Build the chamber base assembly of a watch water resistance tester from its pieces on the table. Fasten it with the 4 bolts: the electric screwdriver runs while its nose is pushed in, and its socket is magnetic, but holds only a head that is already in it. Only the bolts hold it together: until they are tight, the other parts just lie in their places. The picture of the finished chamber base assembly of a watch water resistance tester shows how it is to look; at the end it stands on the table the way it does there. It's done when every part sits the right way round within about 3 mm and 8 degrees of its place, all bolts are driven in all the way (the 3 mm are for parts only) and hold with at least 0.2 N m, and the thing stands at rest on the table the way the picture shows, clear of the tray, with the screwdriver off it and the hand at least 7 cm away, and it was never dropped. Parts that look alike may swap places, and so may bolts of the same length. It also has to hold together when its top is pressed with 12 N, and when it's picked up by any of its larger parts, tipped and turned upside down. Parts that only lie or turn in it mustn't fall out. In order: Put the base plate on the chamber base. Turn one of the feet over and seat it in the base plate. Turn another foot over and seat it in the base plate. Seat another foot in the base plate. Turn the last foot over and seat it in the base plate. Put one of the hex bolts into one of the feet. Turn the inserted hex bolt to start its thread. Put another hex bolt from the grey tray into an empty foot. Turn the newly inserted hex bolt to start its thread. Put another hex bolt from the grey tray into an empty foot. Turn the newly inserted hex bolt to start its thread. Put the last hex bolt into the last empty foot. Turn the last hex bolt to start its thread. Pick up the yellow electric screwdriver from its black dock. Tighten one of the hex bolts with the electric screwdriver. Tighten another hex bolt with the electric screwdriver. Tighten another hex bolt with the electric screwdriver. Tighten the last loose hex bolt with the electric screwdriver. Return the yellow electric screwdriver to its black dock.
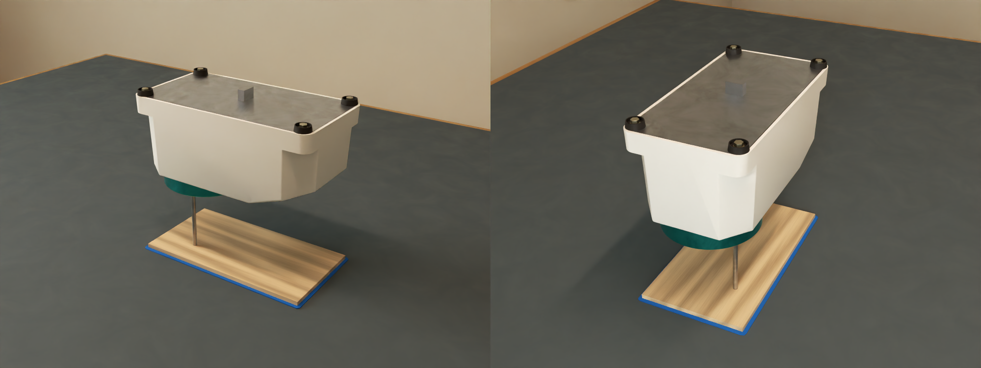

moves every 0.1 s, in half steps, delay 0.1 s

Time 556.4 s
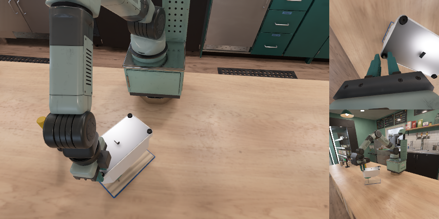C551 R454638302499600500512500599022e459534370

hold
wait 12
R500500500501500498495
hold
R500500500500500500495
R502500501500500500504
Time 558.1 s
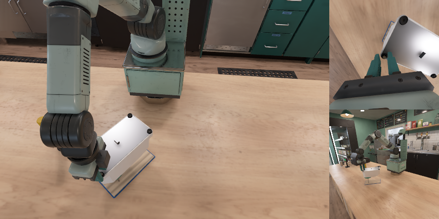C551 R454638302500600500512500599022e459534370

R500500500500500500504
R500500500500500500504
R500500500500500500504
R500500500500500500504
R500502500500500500504
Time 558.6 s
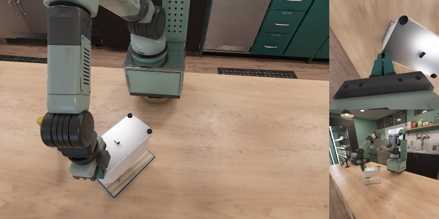C551 R454638302500600500512500599008e459534370

hold
R500504500
hold
hold
hold
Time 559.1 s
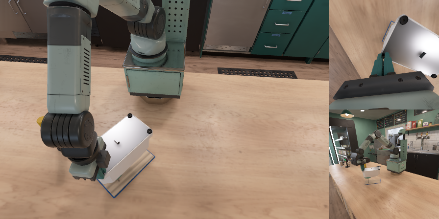C551 R454638302500600500512500599007e459534370

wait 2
R500502500500494500500
R500504500500470500500
R500504500500442500500
R500504500500422500500
R500502500500412500500
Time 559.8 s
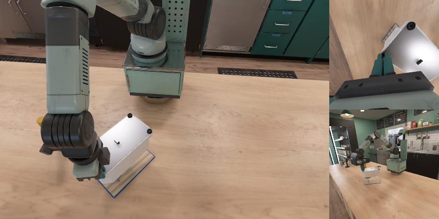C551 R454638302500600500484500599007e457534370

R500502500500404500500
R500504500500404500500
R500504500500404500500
R500504500500402500500
R500502500498408499500
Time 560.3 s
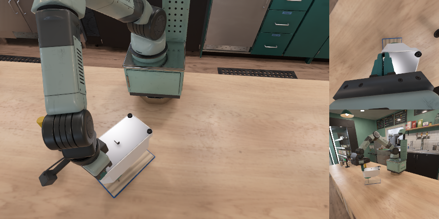C551 R454638302500600501414499550007e450537371

R500502500498420499500
R500502500500444500500
R500504500500498500500
R500504500500548500500
R500504500500576500500
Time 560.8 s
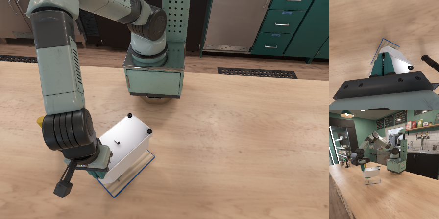C551 R454638302500600500401500514007e445539372

R500502500500590500500
R500502500500598500500
R500502500500596500500
R500504500500596500500
R500504500500596500500
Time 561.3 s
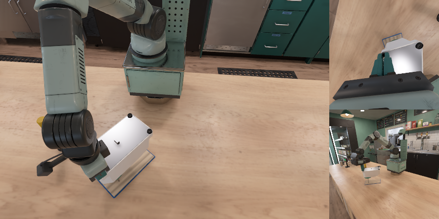C551 R454638302500600500444500583007e452536371

R500504500500594500500
R500502500501594498500
R500502500501594498500
R500504500500596500500
R500504500500594500500
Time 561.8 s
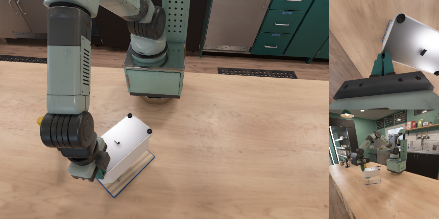C551 R454638302501600500520500598007e459534370

R502502501500594500500
R502502501500596500500
R502502501500594500500
R502502501501594498500
R502502501501594498500
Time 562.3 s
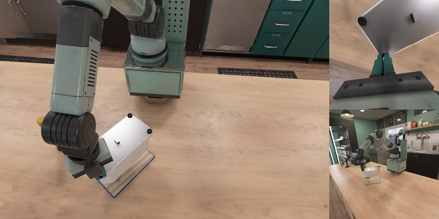C551 R454638302500600499588501547007e467533368

R502504501501594498500
R502504501501596498500
R502504501501596498500
R502504501501594498500
R502502501501594498500
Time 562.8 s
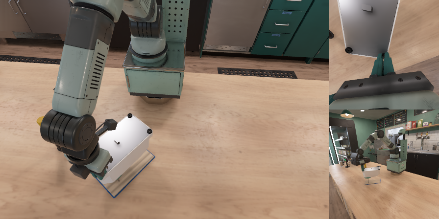C551 R454638302500600499589500454007e474533366

R502504501501592498500
R502504501500592500500
R502504501500594500500
R502502501501594498500
R502502501501596498500
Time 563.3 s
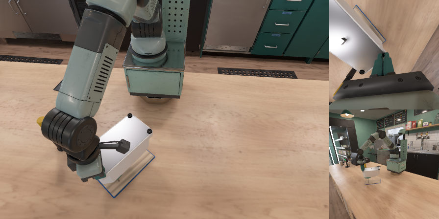C551 R454638302500600499530499405006e482534364

R502502501501596498500
R502502501501592498500
R502502501500596500500
R502502501500594500500
R502502501501596498500
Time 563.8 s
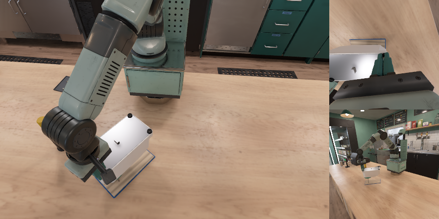C551 R454638302500600499438499422006e490537362

R502502501501594498500
R502502501501596498500
R502502501500594500500
R502502501502594501500
R502504501501592498500
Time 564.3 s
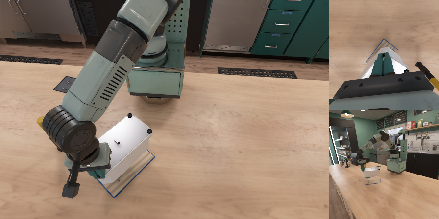C551 R454638302500600499400500499006e497541360

R502504501501574498500
R504504502501542498500
hold
hold
hold
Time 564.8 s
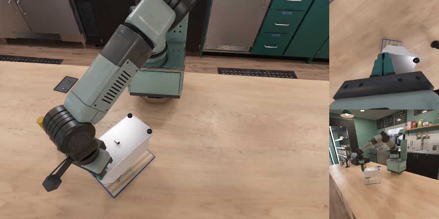C551 R454638302500600500409500541007e501544359

Re489492503
R504502500
R504500500
R504498500
R504496500
R504494500
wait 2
R503496499
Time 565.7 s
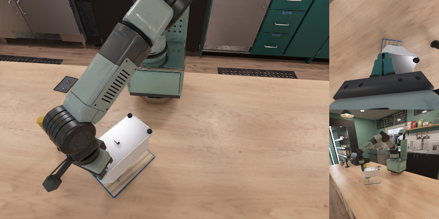C551 R454638302500600500409500541007e500543359

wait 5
R503498499
R503502499
R503504499
R503506499
hold
hold
hold
hold
Re492494503
hold
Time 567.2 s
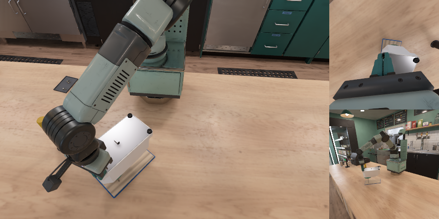C551 R454638302500600500409500541007e499543359

R504506500500498500515
hold
hold
R497502501
hold
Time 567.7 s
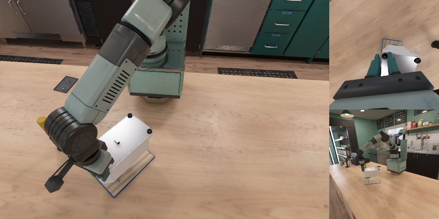C551 R455639302500600500409500541022e499543359

R500494500
R501492498500492500500
R501496498500470500500
R500500500500444500500
R500500500500422500500
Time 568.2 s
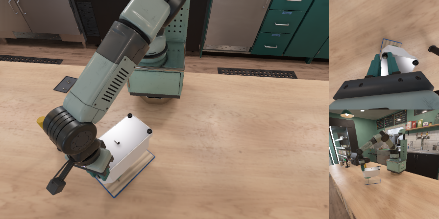C551 R455638302500600500403500526022e498542360

R498500499500408500500
R500500500500400500500
R500500500500400500500
R500500500500400500500
R500500500500400500500
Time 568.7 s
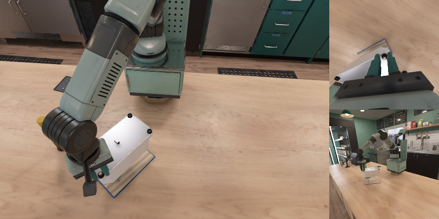C551 R454638302500600500413500450022e491538362

R500498500500400500500
R500498500500402500500
R500500500500400500500
R500500500500400500500
R499500502500402500500
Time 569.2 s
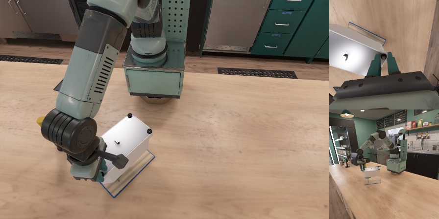C551 R454638302500600500497500400022e483535364

R499500502500400500500
R500500500500398500500
R501498498500400500500
R500498500500402500500
R500500500500402500500
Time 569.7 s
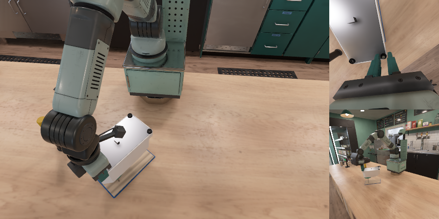C551 R454638302500600500579500439022e474533366

R500502500500402500500
R500502500500404500500
R499502502502420501500
R499500502502440501500
R500500500500470500500
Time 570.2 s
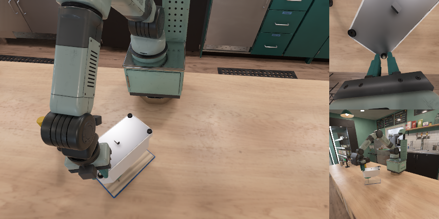C551 R454638302500600501599500516022e467533368

hold
hold
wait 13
R500498500
hold
hold
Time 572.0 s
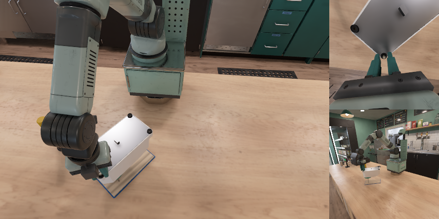C551 R454638302500600500597500524022e466533368

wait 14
R500500500500500500495
hold
R500500500500500500495
R500500500500500500495
hold
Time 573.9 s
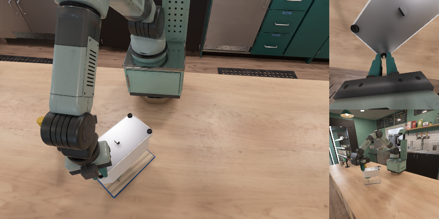C551 R454638302500600500597500525012e466533368

R500500500500500500497
hold
R500500500500500500497
hold
R500502500
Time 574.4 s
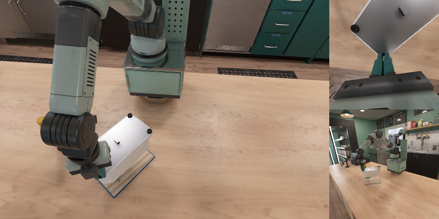C551 R454638302500600500597500524007e466533368

R500504500
hold
hold
hold
R500504500
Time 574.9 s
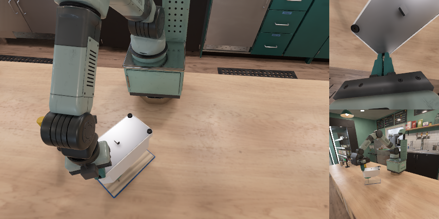C551 R454638302500600500597500524007e466533368

hold
R500504500500494500500
R502504501500472500500
R502504501500448500500
R499504502500426500500
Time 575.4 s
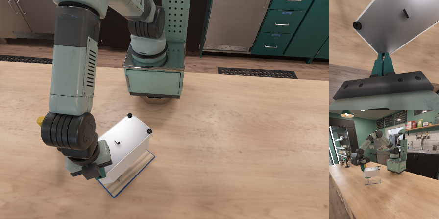C551 R454638302500600500593500537006e465533368

R499504502500412500500
R500504500500406500500
R500504500502404501500
R500504500500406500500
R500504500500404500500
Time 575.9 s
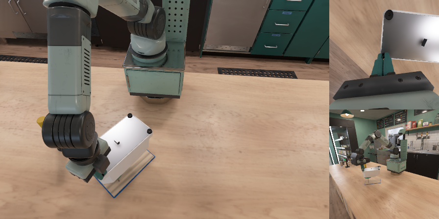C551 R454638302499600500537500593006e458534370

R500504500500406500500
R500504500500404500500
R500504500500406500500
R500504500500404500500
R500504500500406500500
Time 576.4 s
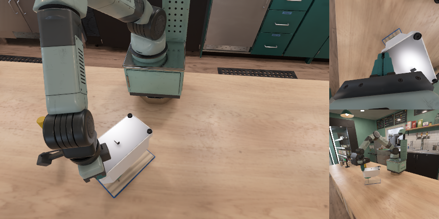C551 R454638302499600500453499588006e451536371

R500502500500404500500
R500502500500406500500
R498502499500410500500
R498502499500420500500
R498504499500444500500
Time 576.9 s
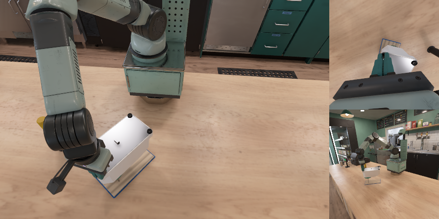C551 R454638302499600500403499522006e443540373

R498502499500500500500
R500502500500548500500
R500502500498578499500
R500504500498590499500
R500504500500594500500
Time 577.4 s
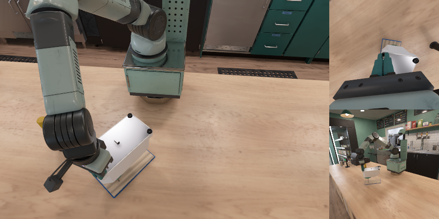C551 R454638302500600500411500546006e444539372

R500504500500596500500
R500502500500596500500
R500502500500594500500
R500504500500596500500
R499504502500594500500
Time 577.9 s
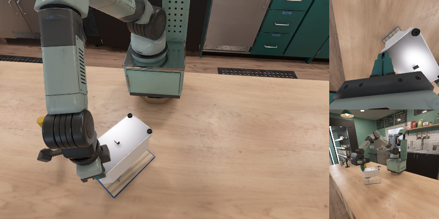C551 R454638302500600500480500598006e452536371

R499504502500594500500
R499502502500594500500
R500502500500594500500
R500504500500596500500
R500504500500596500500
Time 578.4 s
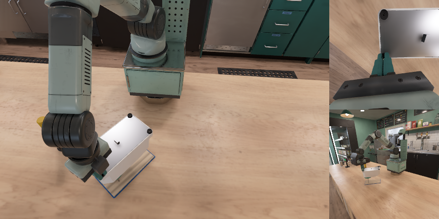C551 R454638302500600500554500584006e459534370

R500504500501594498500
R500504500501592498500
R502502501500594500500
R502502501500596500500
R502504501500596500500
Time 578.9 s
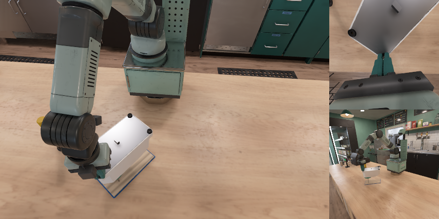C551 R454638302500600500600500502006e467533368

R502504501500594500500
R502504501501594498500
R502504501501596498500
R502502501500596500500
R502504501500594500500
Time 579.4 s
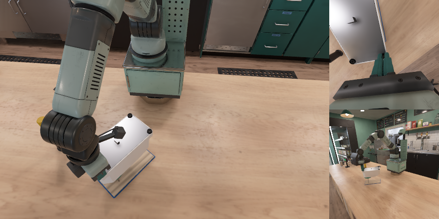C551 R454638302500600500572500430006e475533366

R502502501500592500500
R502504501500594500500
R503502499498594499500
R503504499498594499500
R503502499500596500500
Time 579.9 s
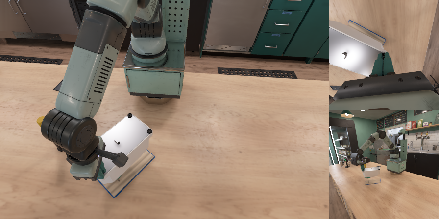C551 R454638302500600500484500401006e483535364

R503502499501596498500
R503502499500594500500
R503504499500592500500
R503504499498594499500
R503502499498594499500
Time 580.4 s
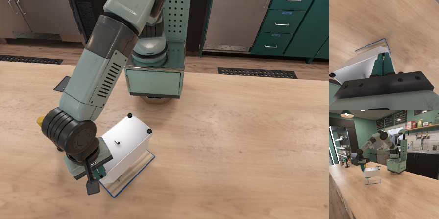C551 R454639302500600500413500450006e490538362

R503502499500594500500
R503504499500594500500
R503504499500594500500
R503502499500578500500
R503502499500540500500
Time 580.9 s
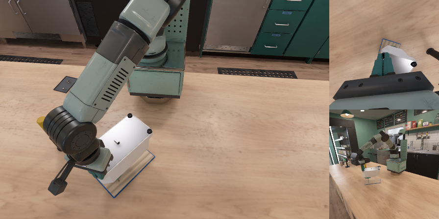C551 R454639302499600500406499533006e498542360

R503502499500512500500
hold
hold
hold
R503502499499498497500
R503500499
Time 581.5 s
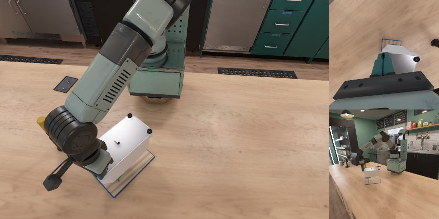C551 R454639302499600500410499544006e500543359

R501498498
R503496499
hold
hold
hold
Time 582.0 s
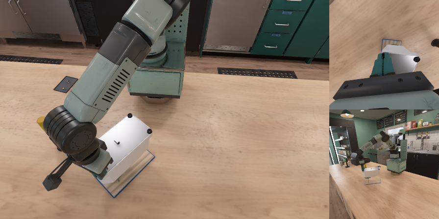C551 R454639302500600500410500544006e499543359

hold
hold
hold
hold
hold
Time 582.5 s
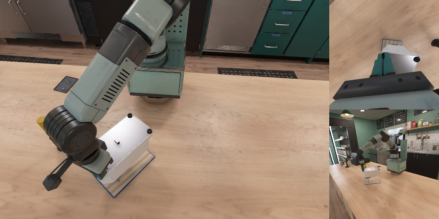C551 R454639302500600500410500544006e499543359

hold
hold
hold
hold
hold
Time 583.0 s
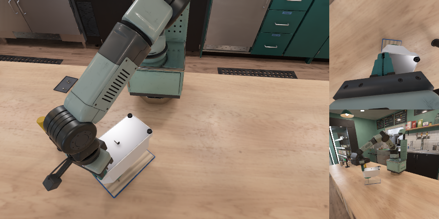C551 R454639302500600500410500544006e499543359

hold
hold
hold
hold
hold
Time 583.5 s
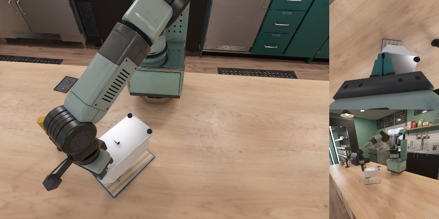C551 R454639302500600500410500544006e499543359

hold
hold
hold
hold
hold
